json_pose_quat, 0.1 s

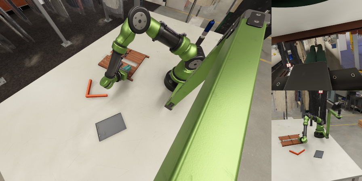R 322 120 47, 9 -94 -34, 100 9 0, 6. Camera 19 448 528, 28 -38 -88, -80 -59 0
{"arm": {"position": [0.322, 0.120, 0.047], "rotation": [0.425, 0.552, 0.604, -0.386], "gripper": 0.006}}

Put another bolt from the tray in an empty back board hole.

{"arm": {"position": [0.317, 0.120, 0.046], "gripper": 0.000}}
